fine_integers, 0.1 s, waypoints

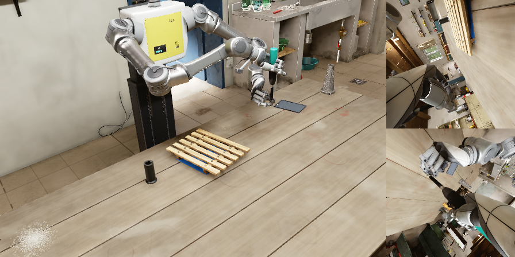R 753 175 347, 89 39 -25, -46 75 -47, 0, tips 25 83 120, 25 77 90, 6 49 77, -12 46 76. L 691 163 180, 96 3 -28, -4 100 -4, 0, tips 19 -45 121, 20 -57 123, 7 -49 67, -11 -46 60. Base. Camera 1603 -912 876, -71 50 -50, 61 79 -7
75253,17516,34664,-8115,16287,-609,0,2520,8308,11954,2509,7733,8988,557,4866,7721,-1245,4577,7628,69140,16291,17980,-665,18529,-32,0,1873,-4455,12150,1964,-5734,12259,711,-4864,6739,-1099,-4633,6005,0,0,0

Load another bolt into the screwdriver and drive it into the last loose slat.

75221,17501,34730,-8133,16347,-594,0,2816,9590,10898,2512,7454,8722,588,4867,7376,-1235,4726,7406,69125,16293,17997,-766,18530,13,8,1880,-5106,11883,2066,-5220,11958,712,-4840,6777,-1093,-4498,6153,-77,-45,0
